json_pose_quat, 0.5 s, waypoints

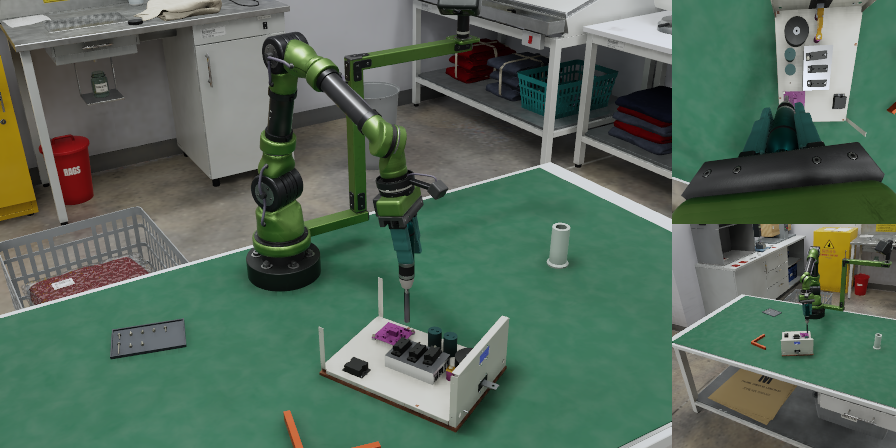R 377 100 205, 15 11 -98, 58 -81 -1, 31. Camera 1417 -569 905, -79 40 -46, 47 88 -4
{"arm": {"position": [0.377, 0.100, 0.205], "rotation": [0.033, -0.949, -0.303, -0.087], "gripper": 0.031}}

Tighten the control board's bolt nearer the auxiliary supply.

{"arm": {"position": [0.352, 0.040, 0.216], "rotation": [0.029, -0.949, -0.302, -0.085], "gripper": 0.000}}
